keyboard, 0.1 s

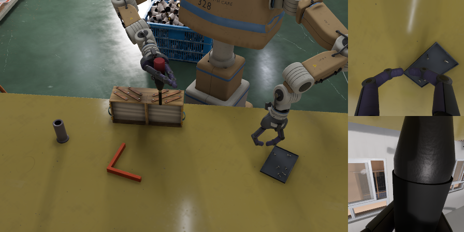R -24 674 828, 28 5 -96, 96 -2 28, 0, tips 0 24 143, 0 31 158. L 340 951 821, -14 99 -8, 98 15 15, 9, tips 0 13 130, 0 -13 130. Base. Camera 1781, 1 70 71, 100 -1 0

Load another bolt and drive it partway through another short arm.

R> d2 r2 s2 k1 thumb 0 0 2 L> d19 f7 s11 i1 q4 l2 x1
